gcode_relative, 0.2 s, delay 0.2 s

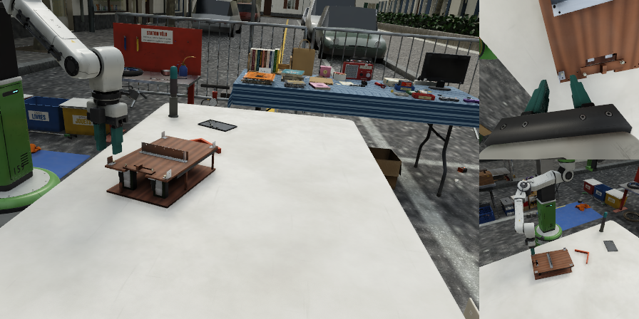R 601 -446 888, 0 0 -100, 96 -27 0, 42. Base. Camera 1058 -1394 1266, -10 93 -36, 99 13 7

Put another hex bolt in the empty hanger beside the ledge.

G91 G1 X0.0 Y-0.2 Z-7.4 A0.0 B0.0 C0.0 S15.8
